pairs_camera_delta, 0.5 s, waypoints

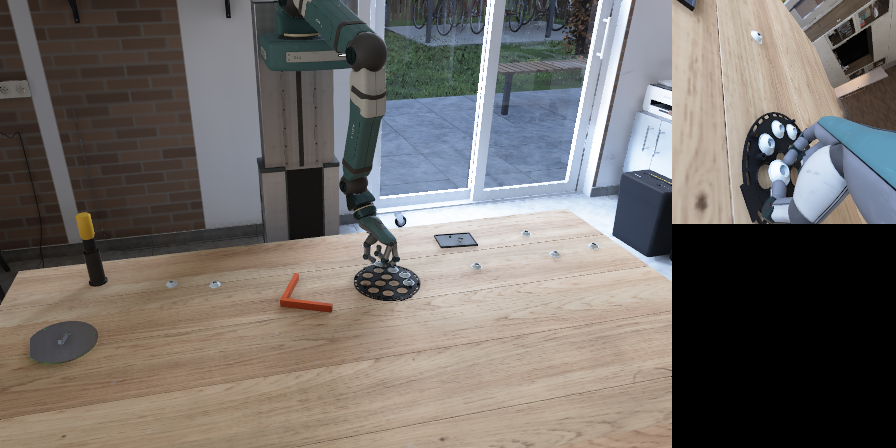R 115 117 1520, -15 96 25, 78 27 -57, 13, tips 17 28 107, 17 67 107, 7 45 63. Base. Camera 803, -1 -89 -45

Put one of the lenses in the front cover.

position x=+0 y=+1 z=+1 rotation rx=-0.1 ry=+0.1 rz=+0.0 grip=-13 thumb thumb_x=+0 thumb_y=+6 thumb_z=-2 index index_x=+0 index_y=-6 index_z=-2 middle middle_x=+0 middle_y=+0 middle_z=+0
